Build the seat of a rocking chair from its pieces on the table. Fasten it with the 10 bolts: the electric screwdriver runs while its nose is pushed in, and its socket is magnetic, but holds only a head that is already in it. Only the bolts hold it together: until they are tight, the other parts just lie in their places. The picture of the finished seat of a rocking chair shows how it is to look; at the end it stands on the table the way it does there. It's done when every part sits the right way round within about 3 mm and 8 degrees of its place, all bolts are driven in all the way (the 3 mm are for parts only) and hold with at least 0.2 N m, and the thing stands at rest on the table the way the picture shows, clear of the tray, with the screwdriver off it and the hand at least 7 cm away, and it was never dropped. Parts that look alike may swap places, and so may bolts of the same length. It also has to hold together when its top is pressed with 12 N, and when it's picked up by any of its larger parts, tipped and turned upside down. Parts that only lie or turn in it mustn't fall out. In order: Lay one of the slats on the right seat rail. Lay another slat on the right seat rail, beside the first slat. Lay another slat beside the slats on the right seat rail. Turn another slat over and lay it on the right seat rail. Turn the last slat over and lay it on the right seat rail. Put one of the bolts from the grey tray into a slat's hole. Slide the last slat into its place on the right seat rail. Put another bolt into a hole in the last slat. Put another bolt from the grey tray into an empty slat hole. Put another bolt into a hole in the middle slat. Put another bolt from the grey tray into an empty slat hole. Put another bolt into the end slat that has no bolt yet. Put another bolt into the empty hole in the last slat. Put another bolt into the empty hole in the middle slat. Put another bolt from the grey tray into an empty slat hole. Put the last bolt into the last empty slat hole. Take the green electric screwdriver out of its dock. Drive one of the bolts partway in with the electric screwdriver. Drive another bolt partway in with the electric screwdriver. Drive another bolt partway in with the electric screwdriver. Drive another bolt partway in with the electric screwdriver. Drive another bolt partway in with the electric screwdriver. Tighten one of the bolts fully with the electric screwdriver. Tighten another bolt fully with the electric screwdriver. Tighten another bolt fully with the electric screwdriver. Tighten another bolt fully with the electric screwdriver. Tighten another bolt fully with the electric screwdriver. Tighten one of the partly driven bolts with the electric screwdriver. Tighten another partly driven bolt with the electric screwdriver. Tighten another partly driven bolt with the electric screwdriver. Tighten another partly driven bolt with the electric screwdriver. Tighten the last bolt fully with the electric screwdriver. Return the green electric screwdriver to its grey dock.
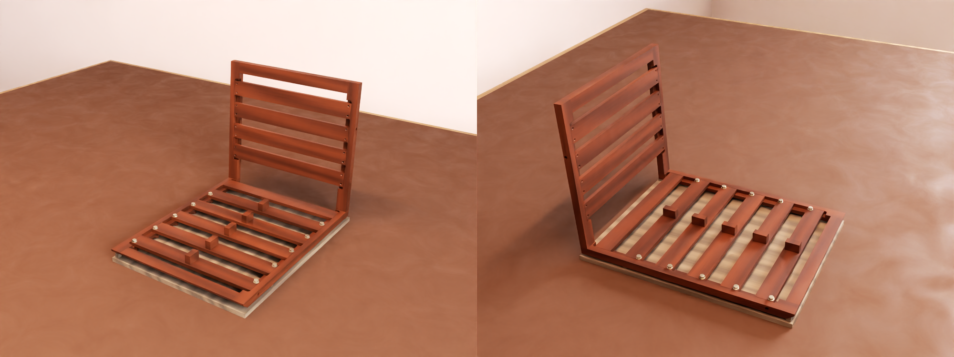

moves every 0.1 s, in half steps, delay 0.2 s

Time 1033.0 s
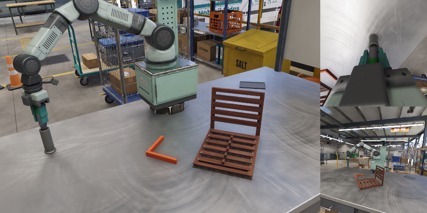C527 R373630489499600499416499554030e420528542

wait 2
R500500500
R500504500
R501506498
R501506498
R498506499
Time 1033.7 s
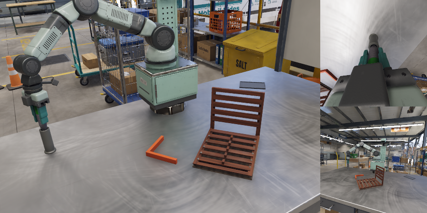C527 R373630489499600499416499554030e420528541

R498506499
R500504500
R500502500
R500504500
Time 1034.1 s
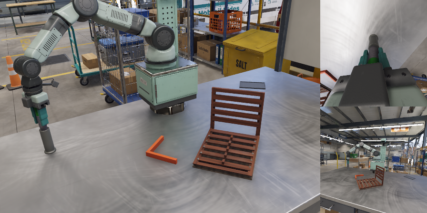C527 R373632489499600499416499554030e420530541

R500504500
R500498500
hold
hold
hold
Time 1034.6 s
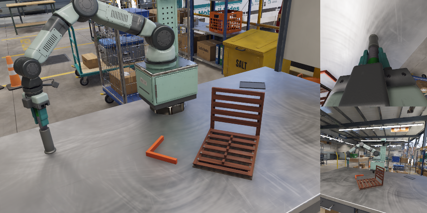C527 R373632489499600499416499554030e420530541

hold
hold
hold
R500500500501500498523
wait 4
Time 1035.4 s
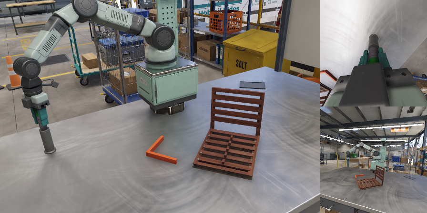C527 R373632489499600499416500554036e419530541

R500500500
R500498500500500500518
R500490500
R499478502
